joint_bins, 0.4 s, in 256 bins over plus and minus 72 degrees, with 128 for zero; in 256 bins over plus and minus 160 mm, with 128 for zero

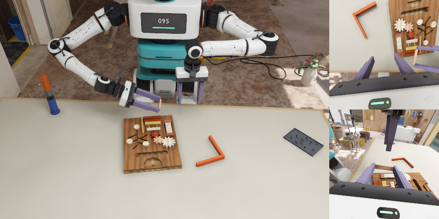R joints 49 57 -78 113 -50 33 -79, 369 -16 136, 0 93 -36, 100 -1 0, 68. L joints 89 40 -88 119 -90 91 89, 375 128 167, 1 -1 -100, 15 -99 1, 75. Torso joints 356. Base. Camera 1364 76 975, -75 -4 -66, -6 100 0

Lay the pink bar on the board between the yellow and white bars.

176 117 94 140 60 138 227 126 126 155 128 130 126 126 113 250 123 128 128 128
